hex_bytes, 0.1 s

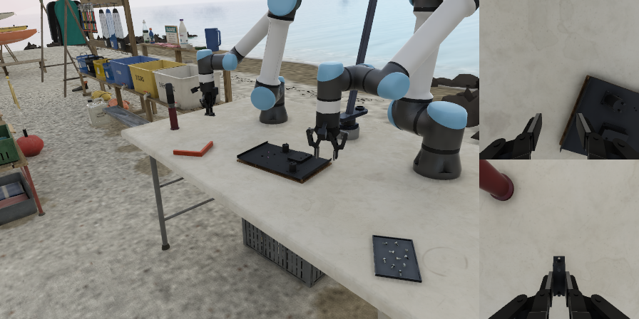R -186 509 1757, -1 100 0, 45 0 89, 16. L 263 489 1091, 0 100 1, -91 -1 41, 51. Camera 590, -2 41 91, 100 6 0

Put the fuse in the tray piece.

7107537F78007FF827E248C673B7F17FF7FD75F674
